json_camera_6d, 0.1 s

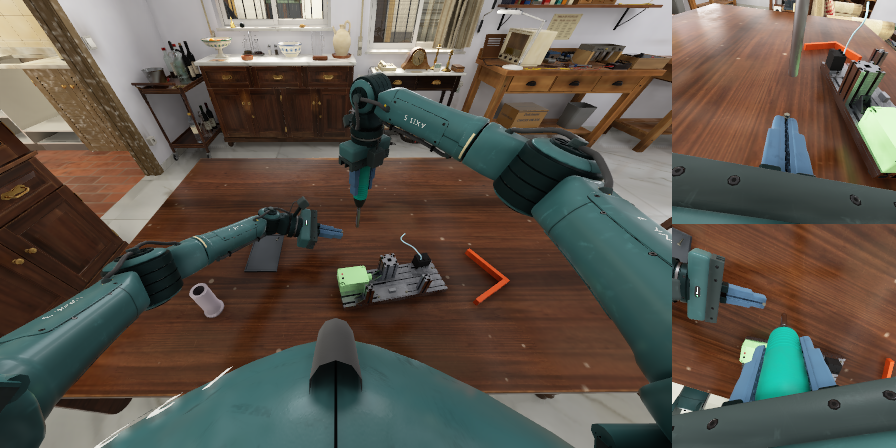R 63 -94 562, 0 71 71, 80 -42 43, 36. L 7 30 686, 93 18 32, 5 79 -61, 2. Base. Head 0 45. Camera 576, 0 -71 -71
{"right": {"position": [0.063, -0.094, 0.562], "rotation": [-0.601, -0.567, 0.564, 0.800, -0.424, 0.426], "gripper": 0.036}, "left": {"position": [0.007, 0.030, 0.686], "rotation": [0.362, -0.580, -0.730, 0.053, 0.794, -0.605], "gripper": 0.002}, "base": [0.000, 0.000, 0.000], "head": [-0.001, 0.787]}

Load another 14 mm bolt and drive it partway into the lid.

{"right": {"position": [0.064, -0.094, 0.562], "rotation": [-0.601, -0.568, 0.563, 0.799, -0.424, 0.426], "gripper": 0.000}, "left": {"position": [0.041, 0.026, 0.685], "rotation": [0.202, -0.695, -0.690, 0.215, 0.719, -0.661], "gripper": 0.000}, "base": [0.000, 0.000, 0.000], "head": [0.000, 0.787]}
